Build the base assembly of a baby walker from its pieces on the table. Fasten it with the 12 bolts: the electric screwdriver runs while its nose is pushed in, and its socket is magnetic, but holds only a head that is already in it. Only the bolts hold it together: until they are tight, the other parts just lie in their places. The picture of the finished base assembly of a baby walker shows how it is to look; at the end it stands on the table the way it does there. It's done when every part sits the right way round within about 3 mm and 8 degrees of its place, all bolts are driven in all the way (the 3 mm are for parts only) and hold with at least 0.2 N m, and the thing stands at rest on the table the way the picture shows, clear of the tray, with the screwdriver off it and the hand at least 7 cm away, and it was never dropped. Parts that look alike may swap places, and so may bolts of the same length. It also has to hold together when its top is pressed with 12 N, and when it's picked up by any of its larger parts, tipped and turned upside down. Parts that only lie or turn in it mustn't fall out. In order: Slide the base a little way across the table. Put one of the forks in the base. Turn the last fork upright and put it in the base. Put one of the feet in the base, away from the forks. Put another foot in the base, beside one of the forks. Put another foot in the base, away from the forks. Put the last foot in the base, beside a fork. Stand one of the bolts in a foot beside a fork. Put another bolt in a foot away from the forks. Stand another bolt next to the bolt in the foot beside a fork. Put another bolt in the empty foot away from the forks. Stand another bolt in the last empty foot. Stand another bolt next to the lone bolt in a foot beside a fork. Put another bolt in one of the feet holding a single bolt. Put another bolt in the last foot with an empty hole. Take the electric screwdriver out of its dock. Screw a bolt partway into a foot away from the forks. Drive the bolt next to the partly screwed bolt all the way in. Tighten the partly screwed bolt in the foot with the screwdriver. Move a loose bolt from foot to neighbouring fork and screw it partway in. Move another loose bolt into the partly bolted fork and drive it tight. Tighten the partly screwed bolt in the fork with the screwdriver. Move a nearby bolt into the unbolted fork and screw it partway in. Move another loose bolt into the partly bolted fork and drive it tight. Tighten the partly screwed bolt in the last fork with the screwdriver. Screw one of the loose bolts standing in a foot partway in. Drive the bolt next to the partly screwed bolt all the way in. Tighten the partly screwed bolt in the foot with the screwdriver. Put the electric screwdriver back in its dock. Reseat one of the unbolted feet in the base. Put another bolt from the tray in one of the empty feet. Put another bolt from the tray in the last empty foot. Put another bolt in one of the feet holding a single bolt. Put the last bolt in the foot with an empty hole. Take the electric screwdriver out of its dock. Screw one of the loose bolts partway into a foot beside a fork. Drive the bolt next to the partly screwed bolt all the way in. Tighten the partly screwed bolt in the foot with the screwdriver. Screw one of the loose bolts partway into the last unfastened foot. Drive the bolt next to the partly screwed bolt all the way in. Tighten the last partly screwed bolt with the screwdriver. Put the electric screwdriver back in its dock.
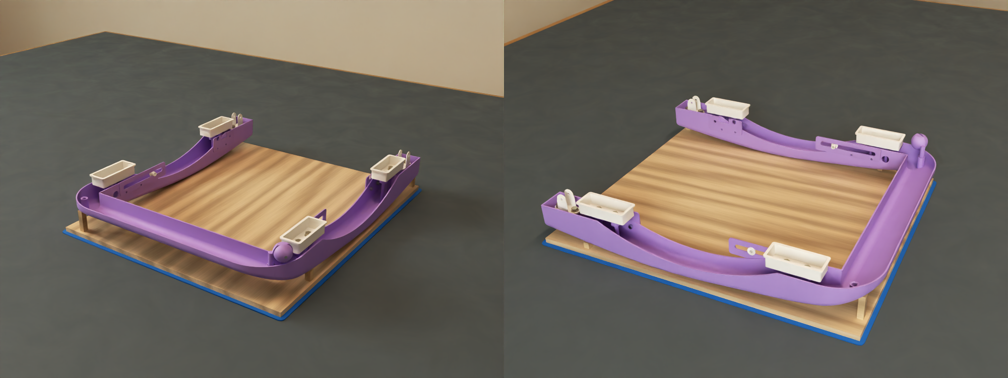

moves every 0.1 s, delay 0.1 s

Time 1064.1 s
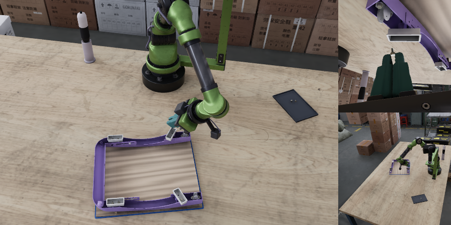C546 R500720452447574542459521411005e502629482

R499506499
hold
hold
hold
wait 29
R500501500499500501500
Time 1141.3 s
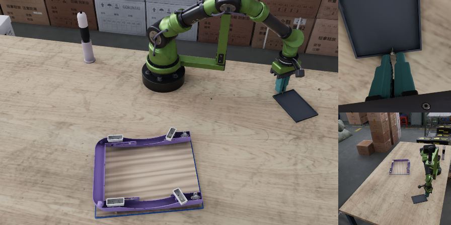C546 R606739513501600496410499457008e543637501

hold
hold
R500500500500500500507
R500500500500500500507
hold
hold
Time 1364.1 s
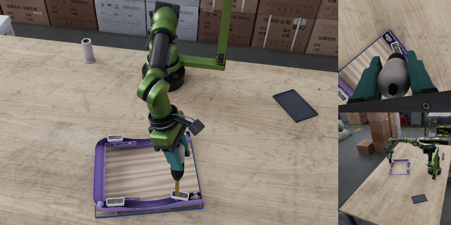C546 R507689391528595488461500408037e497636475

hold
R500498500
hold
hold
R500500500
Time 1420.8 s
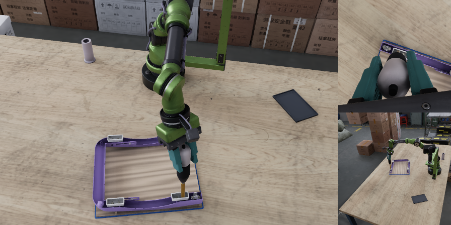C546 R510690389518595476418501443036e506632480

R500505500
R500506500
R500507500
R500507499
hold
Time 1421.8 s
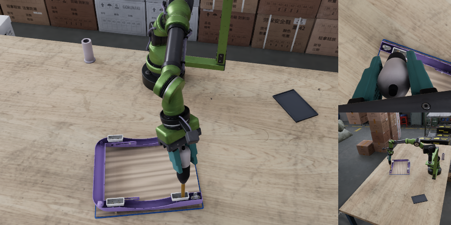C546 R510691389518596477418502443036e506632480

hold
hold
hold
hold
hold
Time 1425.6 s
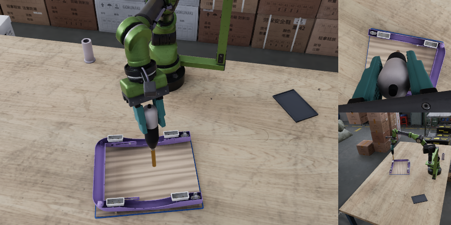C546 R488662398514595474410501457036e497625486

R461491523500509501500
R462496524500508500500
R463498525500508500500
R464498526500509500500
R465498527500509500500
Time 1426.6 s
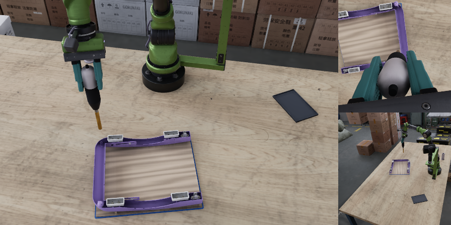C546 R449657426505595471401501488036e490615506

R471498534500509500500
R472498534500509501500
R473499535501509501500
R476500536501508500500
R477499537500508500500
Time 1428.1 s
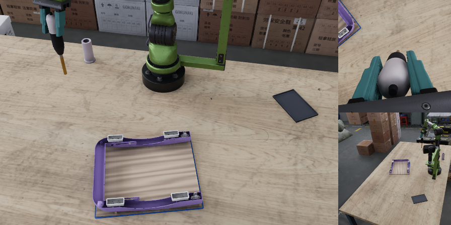C546 R413658488489595472407501537036e489610536

R491499543500508500500
R493499543501508500500
R495499543501509500500
R496499544500509500500e506502517
R497499545500509500500
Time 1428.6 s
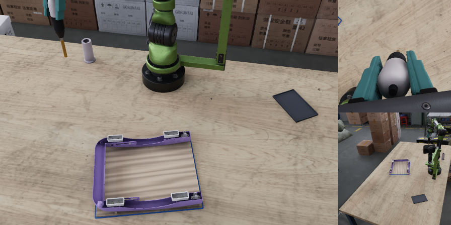C546 R409658512485596475414500552036e492610545

R499499544500508500500
R500499544500508500500
R502499544500509500500
R504500544500509500500e508503513
R506503543501509500500
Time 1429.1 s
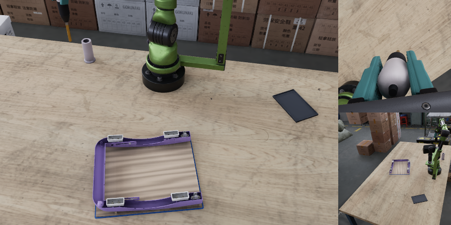C546 R408658536481595477424501565036e496612552

R508508542501508500500
R509515540500508500500
R508521534500507500500e510505511
R507526525500505500500
R506530516500503500500
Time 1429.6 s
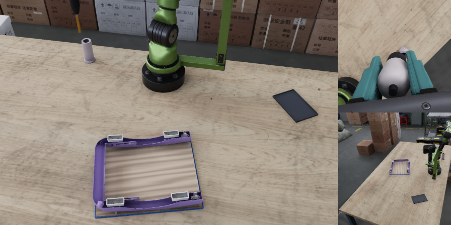C546 R412664558478595480435500576036e502614558

R503531508
R501531502e499501504
R501532500
R501532500
R500529500e494501503
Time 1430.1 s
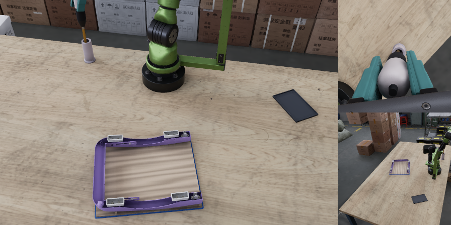C546 R414682562477595481437500577036e503615561

R499525500
R500520500
R500513500
R500506500
R500502501
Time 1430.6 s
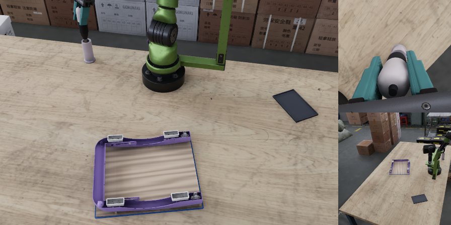C546 R414695562477595481437500578036e500615562

hold
hold
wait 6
R500500500500501500500
R500501501501501499500
R501502501
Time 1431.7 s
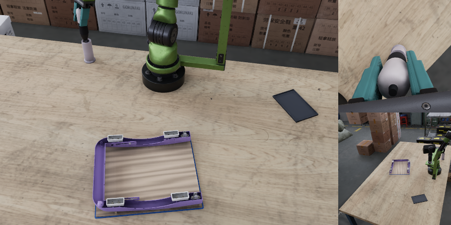C546 R414696562477595481437500578036e500615562

R500502501
R500502501
R500501500
R500502500
R500504500e500502504
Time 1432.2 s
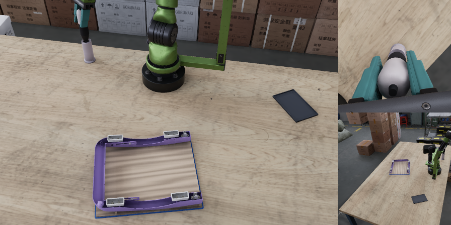C546 R414697562478596482438500578036e499615562

R500504500
R500504500500501500500
R500504500
R500503500
hold
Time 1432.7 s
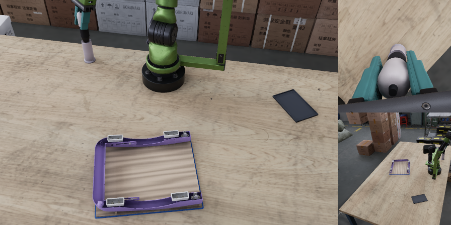C546 R414700562478596482438500579036e498615563

hold
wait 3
R500500500500500501526
hold
hold
hold
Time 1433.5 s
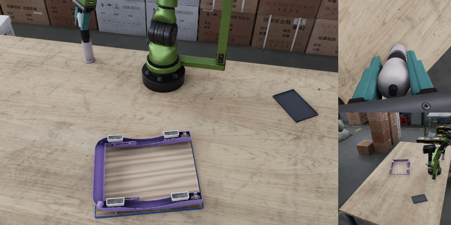C546 R414700562477596482438500579036e498615563

hold
hold
hold
hold
hold
R502501502
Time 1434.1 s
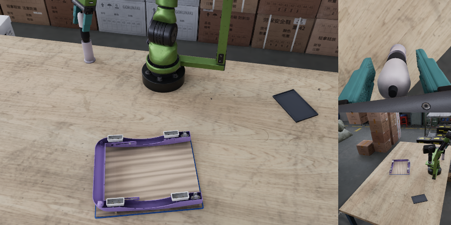C546 R414700562477596482438500579062e499616563

R505502504
R510502508
R514503512
R516503514
R516503513
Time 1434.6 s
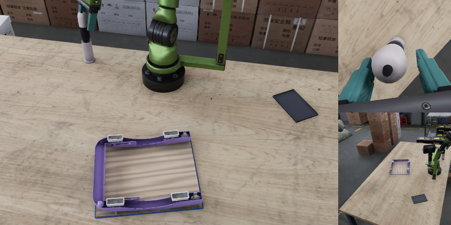C546 R419702566477596482438500579062e502616564

R512503509
R507502505
hold
hold
hold
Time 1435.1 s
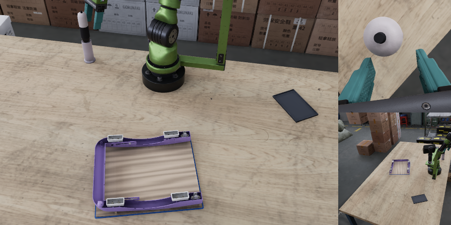C546 R423702570477596482438500578062e506617564

hold
hold
hold
hold
hold
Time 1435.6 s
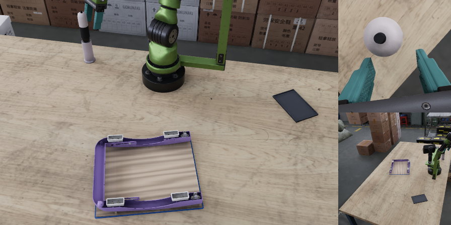C546 R423702570477596482438500579062e506617564

hold
hold
hold
hold
hold
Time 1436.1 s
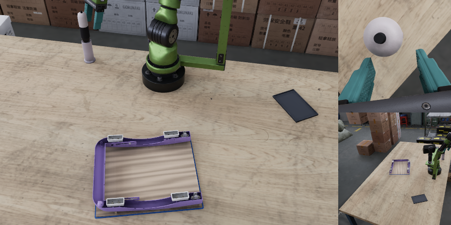C546 R423702570477596482438500579062e506617564

done
